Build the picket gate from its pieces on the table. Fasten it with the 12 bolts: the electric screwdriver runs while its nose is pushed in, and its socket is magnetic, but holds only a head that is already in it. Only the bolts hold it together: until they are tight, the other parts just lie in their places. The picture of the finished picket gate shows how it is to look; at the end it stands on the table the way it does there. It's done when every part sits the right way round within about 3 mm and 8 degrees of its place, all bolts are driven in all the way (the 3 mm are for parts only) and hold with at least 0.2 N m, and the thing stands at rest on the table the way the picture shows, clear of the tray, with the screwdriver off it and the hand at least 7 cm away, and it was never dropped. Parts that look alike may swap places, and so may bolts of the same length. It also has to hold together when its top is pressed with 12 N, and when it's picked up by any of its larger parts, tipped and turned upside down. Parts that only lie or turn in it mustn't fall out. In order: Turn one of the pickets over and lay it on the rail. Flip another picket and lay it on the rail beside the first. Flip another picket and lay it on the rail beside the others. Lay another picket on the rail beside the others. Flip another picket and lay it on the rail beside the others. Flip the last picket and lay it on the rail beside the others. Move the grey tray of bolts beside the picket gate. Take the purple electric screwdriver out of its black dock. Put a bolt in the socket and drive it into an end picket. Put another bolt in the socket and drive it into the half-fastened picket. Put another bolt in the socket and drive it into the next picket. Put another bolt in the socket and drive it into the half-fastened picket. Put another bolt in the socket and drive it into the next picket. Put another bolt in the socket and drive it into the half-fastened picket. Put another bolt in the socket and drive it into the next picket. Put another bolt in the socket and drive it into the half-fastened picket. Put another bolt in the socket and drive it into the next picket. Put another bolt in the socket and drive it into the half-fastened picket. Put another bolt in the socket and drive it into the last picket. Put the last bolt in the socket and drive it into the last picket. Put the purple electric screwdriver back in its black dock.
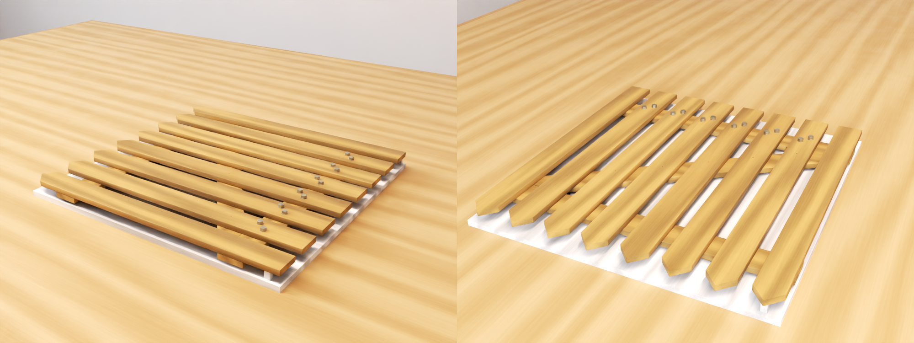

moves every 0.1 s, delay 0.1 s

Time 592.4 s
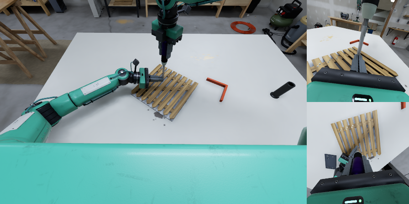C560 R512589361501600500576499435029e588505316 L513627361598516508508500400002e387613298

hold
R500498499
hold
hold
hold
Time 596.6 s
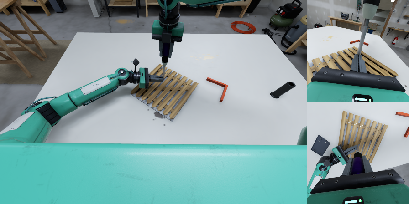C560 R512589360501600500599499489029e591509317 L513627361598516508508500400002e387613298

R500499498500458500500
R500499499500459501500
R500499499499464501500e503511504
R500499499499472501500
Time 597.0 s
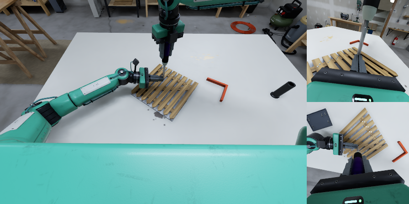C560 R512589360500600501588499547029e594514319 L513627361598516508508500400001e387613297

R500499498500485501500
R500500498500495501500
hold
hold
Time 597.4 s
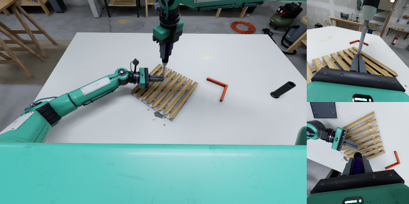C560 R513589360500600501577500564029e594515319 L513627361598516508508500400002e386613298

hold
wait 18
L501499499500500500515
L501499499500500500513
hold
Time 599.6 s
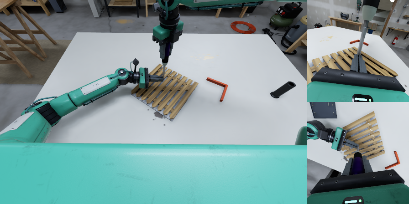C560 R512590360500600500577500563029e594515319 L513627361598516508508500400012e387613298

hold
L498499499
L496498498
L490497498500500501500
